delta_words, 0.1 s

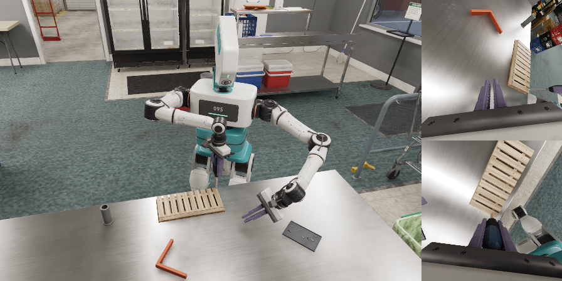R 55 874 1055, 0 100 0, -55 0 83, 30. L 180 943 826, -64 75 16, -53 -58 62, 9. Base. Camera 1035, 2 55 83, 100 -3 0

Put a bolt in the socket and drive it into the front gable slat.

R down 4 tipaway 0 close 30 L right 52 down 4 near 3 tipaway 5 ccw 10 tipright 10 open 1 B500500500
